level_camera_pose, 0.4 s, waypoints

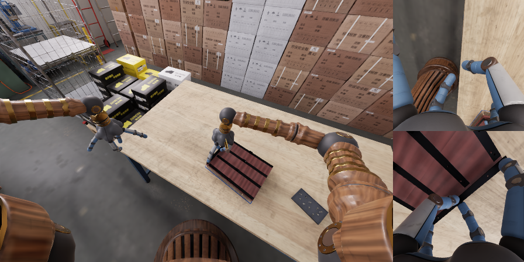R 151 759 489, 0 100 0, -74 0 67, 2, tips 0 -11 178, 115 0 177, 0 11 179, -116 0 177. L -434 668 456, -1 100 -1, -31 0 95, 28, tips 0 24 179, 146 0 157, 0 -24 179, -146 0 157. Base. Head 0 50. Camera 834, 0 77 64, 100 0 0
R538690372500600500426500567002t500500500i500500500m500500500r500500500 L392667364499600499469500595028t500500500i500500500m500500500r500500500 B500500500 E500500

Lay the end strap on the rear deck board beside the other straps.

R538692373500600500426500567000t500509495m500485492r499500500 L392667364499600499470500595028i500500501r501500501 E499501
